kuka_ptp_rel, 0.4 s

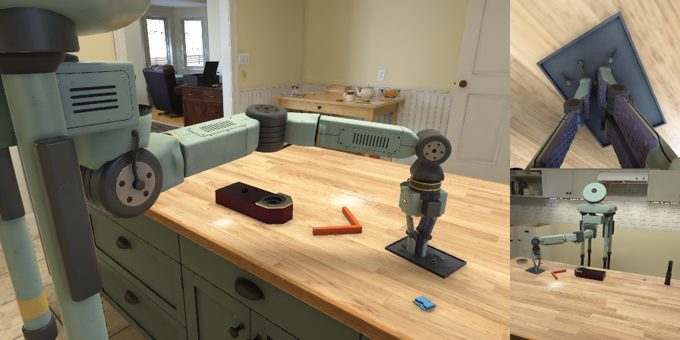R joints -6 94 98 68 83 84 -109, 790 -296 780, 0 0 -100, 74 -67 0, 6. Torso joints 620. Base. Camera -4 -515 1222, 69 65 -32, 68 -73 -1

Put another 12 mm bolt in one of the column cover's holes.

PTP_REL {A1 -0.35, A2 0.67, A3 -0.39, A4 0.51, A5 -0.39, A6 0.53, A7 -0.12}
GRIP(0.2)
